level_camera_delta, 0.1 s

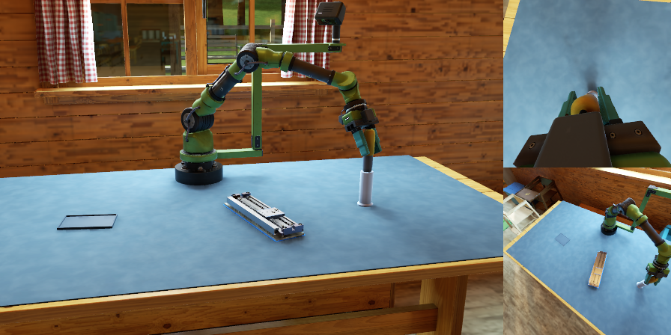R 356 396 1565, 29 86 -42, -84 1 -55, 39. Camera 570, 0 28 96, 100 0 0

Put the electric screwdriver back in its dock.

R501502501500500500490
